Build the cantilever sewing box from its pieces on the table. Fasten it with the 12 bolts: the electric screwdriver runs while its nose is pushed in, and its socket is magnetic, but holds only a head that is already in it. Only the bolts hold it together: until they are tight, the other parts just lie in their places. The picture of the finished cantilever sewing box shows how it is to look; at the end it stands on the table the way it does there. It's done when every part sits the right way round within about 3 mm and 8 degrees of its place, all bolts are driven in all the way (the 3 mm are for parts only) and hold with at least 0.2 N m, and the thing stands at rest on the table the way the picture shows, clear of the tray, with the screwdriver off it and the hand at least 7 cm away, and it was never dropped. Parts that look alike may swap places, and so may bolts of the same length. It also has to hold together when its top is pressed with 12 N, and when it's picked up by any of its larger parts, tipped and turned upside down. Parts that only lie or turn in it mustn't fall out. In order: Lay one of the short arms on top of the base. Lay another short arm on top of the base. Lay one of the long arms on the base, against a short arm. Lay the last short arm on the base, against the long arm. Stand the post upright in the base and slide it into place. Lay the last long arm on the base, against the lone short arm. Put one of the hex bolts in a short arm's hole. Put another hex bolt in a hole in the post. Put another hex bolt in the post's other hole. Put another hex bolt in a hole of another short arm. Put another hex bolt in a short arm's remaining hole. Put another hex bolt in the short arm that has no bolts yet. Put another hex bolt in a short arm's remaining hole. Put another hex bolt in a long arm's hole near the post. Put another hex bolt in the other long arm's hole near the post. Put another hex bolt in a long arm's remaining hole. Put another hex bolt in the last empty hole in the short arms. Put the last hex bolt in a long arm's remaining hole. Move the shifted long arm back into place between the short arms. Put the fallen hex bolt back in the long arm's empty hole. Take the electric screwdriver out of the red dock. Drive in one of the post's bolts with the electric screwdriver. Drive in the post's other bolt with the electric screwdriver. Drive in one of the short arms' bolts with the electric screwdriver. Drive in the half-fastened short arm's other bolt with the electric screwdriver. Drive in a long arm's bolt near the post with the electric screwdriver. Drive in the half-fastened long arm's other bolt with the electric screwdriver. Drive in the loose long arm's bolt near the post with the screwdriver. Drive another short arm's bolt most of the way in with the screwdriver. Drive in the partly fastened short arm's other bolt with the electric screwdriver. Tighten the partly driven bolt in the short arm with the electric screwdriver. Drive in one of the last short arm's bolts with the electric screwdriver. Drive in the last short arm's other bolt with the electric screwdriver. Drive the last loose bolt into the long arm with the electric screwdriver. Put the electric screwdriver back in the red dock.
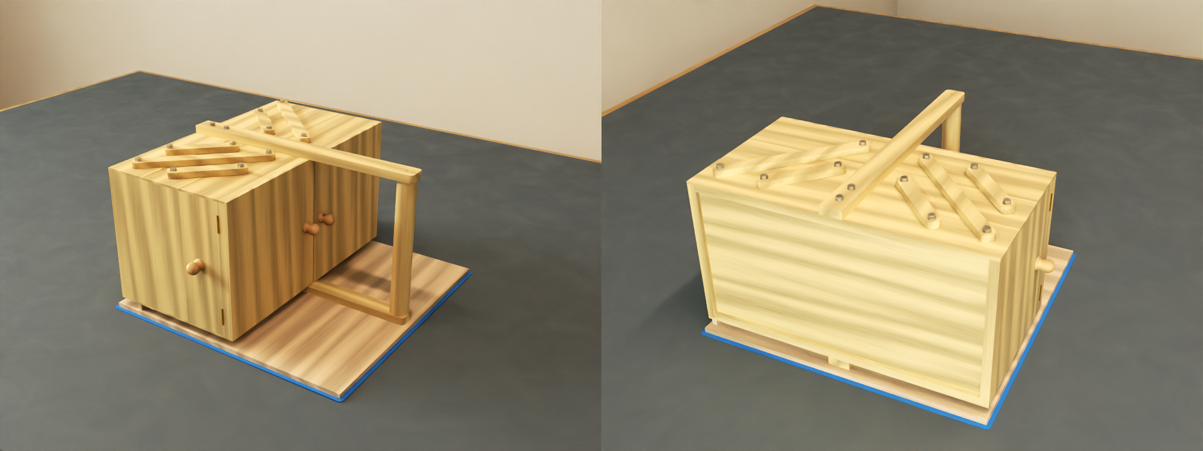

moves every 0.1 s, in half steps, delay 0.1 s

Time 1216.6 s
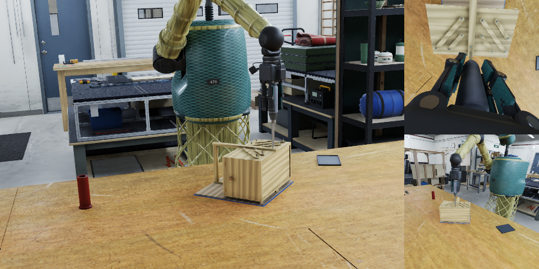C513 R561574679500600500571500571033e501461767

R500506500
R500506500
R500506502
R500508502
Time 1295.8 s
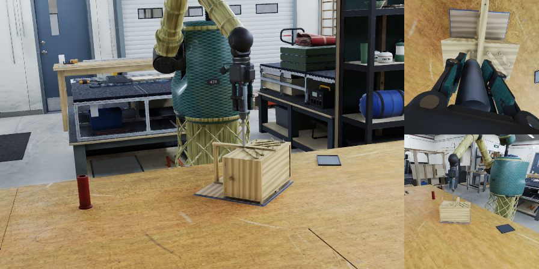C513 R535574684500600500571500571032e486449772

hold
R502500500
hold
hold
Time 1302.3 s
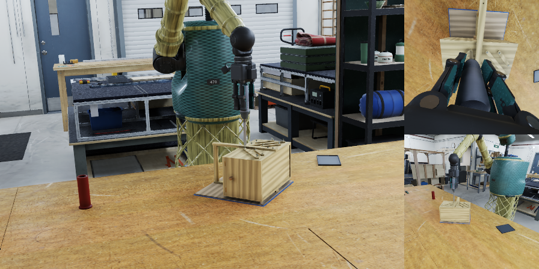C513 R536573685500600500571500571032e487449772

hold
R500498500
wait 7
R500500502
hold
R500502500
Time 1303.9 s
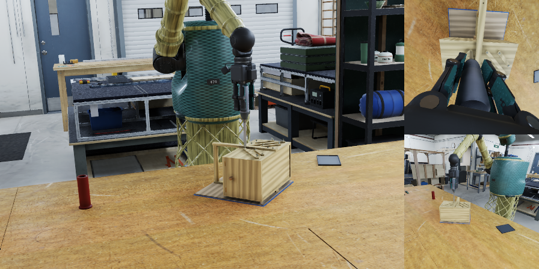C513 R536574685500600500571500571032e487450772

R498502500
hold
R498500498
hold
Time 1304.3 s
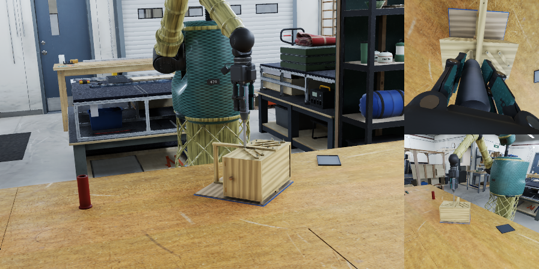C513 R536574685500600500571500571032e486450772

R498498502
R500500502
R500500500
R498500498
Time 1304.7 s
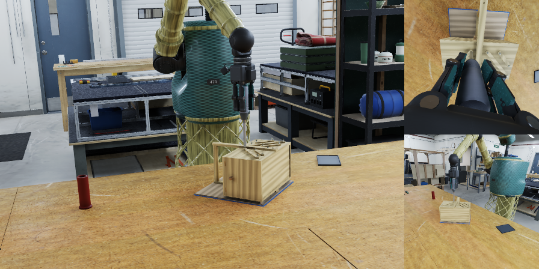C513 R536574685500600500571500571032e486450772

R496500499
R498502500
R498500500
hold
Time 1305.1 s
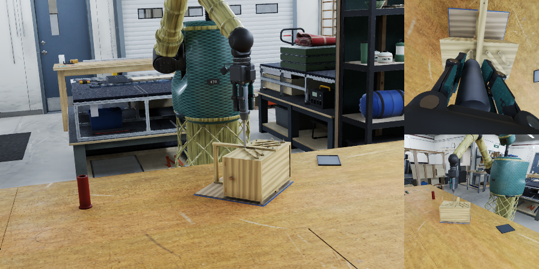C513 R536574684501600500571499571032e486450771

R498500500
hold
hold
hold
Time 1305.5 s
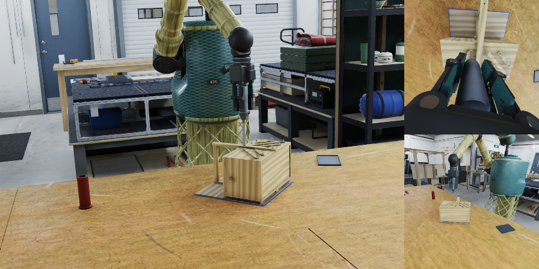C513 R535574684501600500571499571032e485450771

R500502502
R498500502
hold
R498500498
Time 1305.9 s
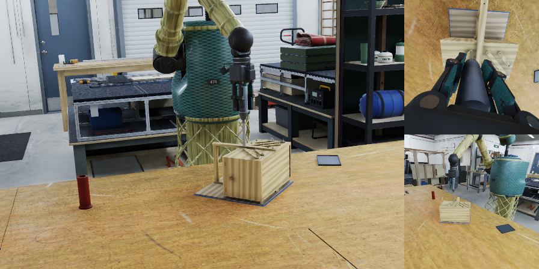C513 R535574684500600500571500571032e485449772

hold
R500500498
R502500498
hold
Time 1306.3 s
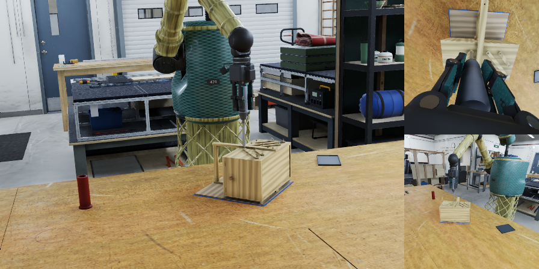C513 R535574684500600501571499571032e485450771

R504500501
hold
R502500502
R498500502
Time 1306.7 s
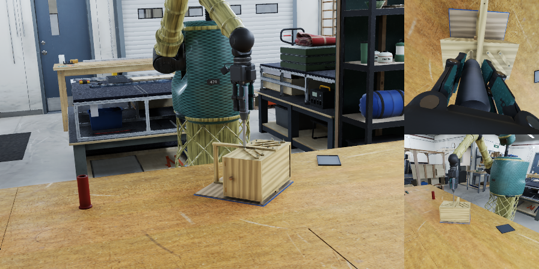C513 R536574684500600501571500571032e486450771

R498500502
hold
hold
hold
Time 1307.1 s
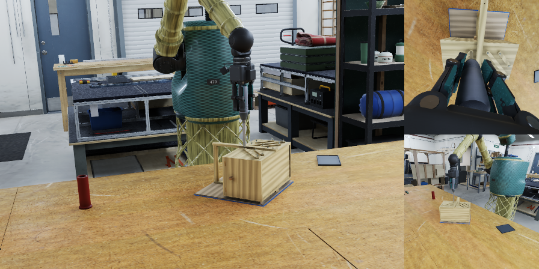C513 R536574684500600500571500571032e486450772

hold
hold
hold
hold
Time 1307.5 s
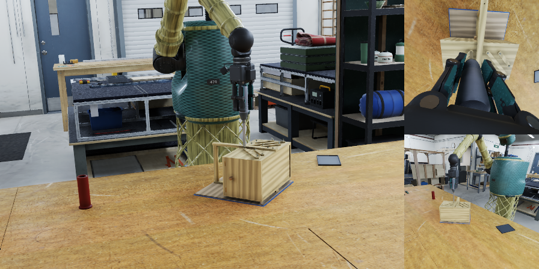C513 R536574684500600500571500571032e486450772

hold
hold
hold
hold
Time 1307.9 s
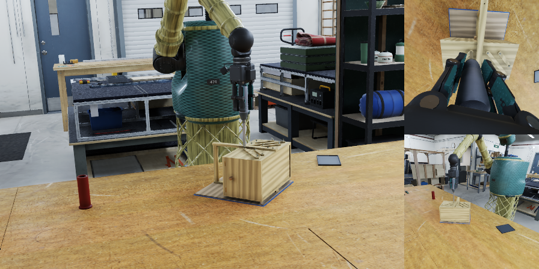C513 R536574684500600500571500571032e486450772

hold
hold
hold
R500500498
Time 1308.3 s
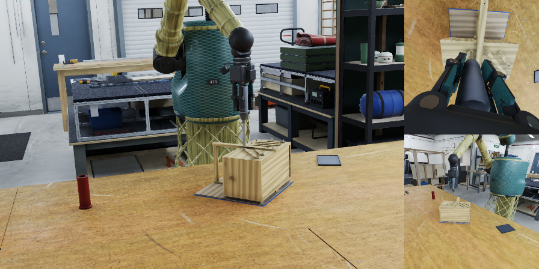C513 R536574684500600500571500571032e486450772

hold
R502500498
R504500501
hold
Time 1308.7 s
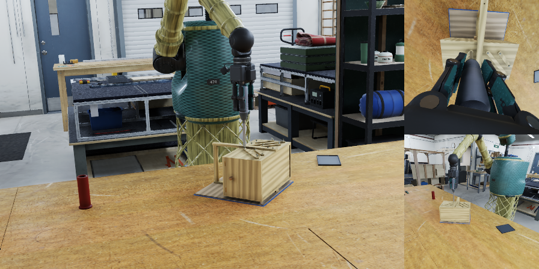C513 R536574684500600501571499571032e486450771

R504500503
R501500504
R497500504
hold
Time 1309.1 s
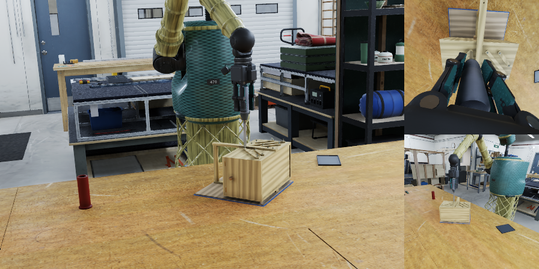C513 R536574685500600500571500571032e487450772

R494500501
R492500499
R494498499
R496500497
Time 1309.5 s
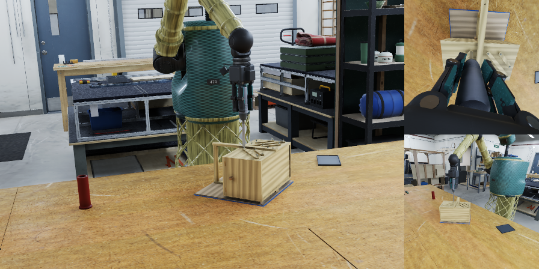C513 R535574684500600500571500571032e486449772

hold
R501500496
hold
R504500499
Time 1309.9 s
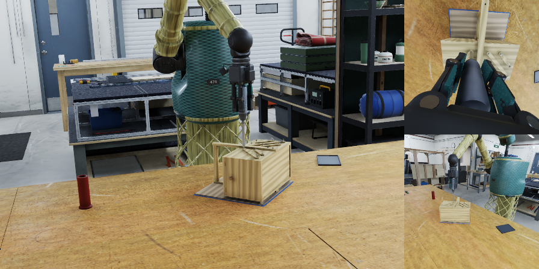C513 R535574684500600501571499571032e485450771

R506502501
R506500501
R506500503
hold
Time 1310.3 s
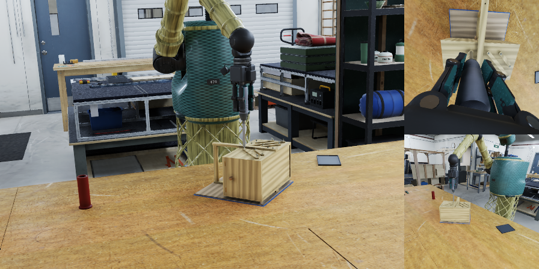C513 R536574684499600501571500571032e486450771

R502500502
R500502502
R500500502
R498500502
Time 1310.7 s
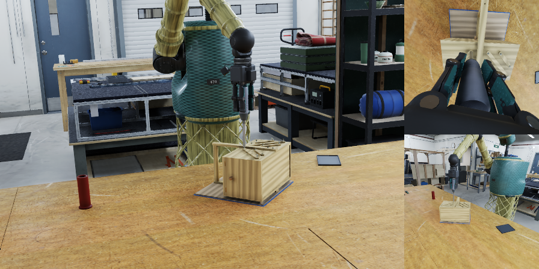C513 R536574684499600500571501571032e487450772

hold
hold
R500502500
hold
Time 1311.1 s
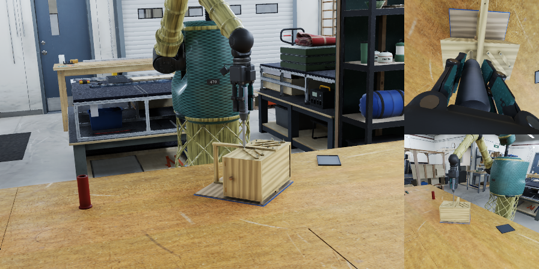C513 R535574684500600500571500571032e486450772

R500500500
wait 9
R500502500
R500504500
R500506500
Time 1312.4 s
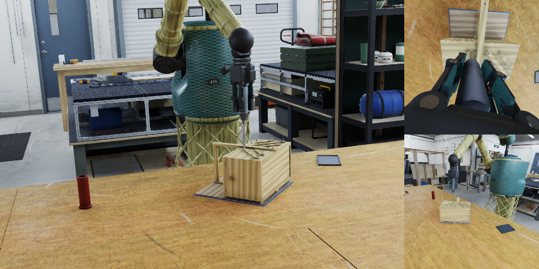C513 R535574684500600500571500571032e486450771

R500508500
hold
R500506500
R500508500
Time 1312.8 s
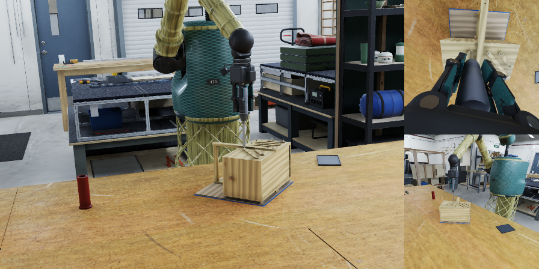C513 R535575684500600500571500571032e486450771

hold
hold
R500508500
hold
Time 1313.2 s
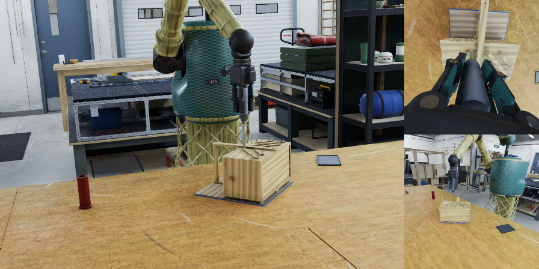C513 R535575684500600500571500571032e486450771

hold
R500508500
hold
hold
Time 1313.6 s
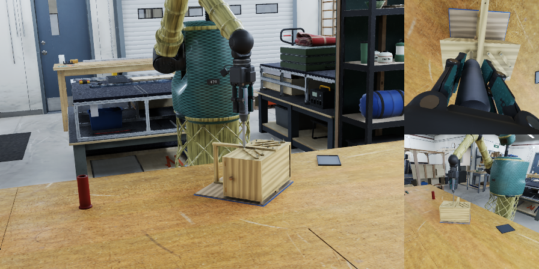C513 R535575684500600500571500571032e486450771

R500508500
hold
hold
R500508500
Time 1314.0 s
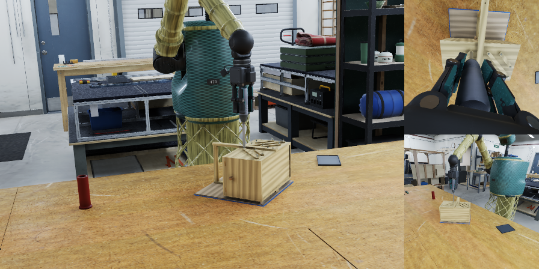C513 R535576684500600500571500571032e486451771

hold
hold
R500508502
hold
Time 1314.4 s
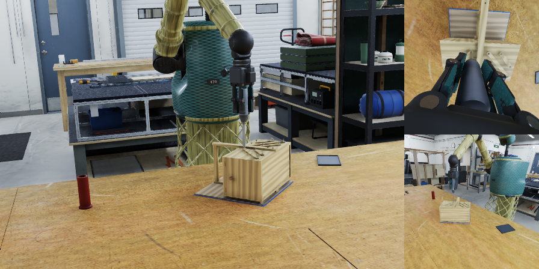C513 R535576684500600500571500571032e486451771

R500508500
hold
hold
R500508500
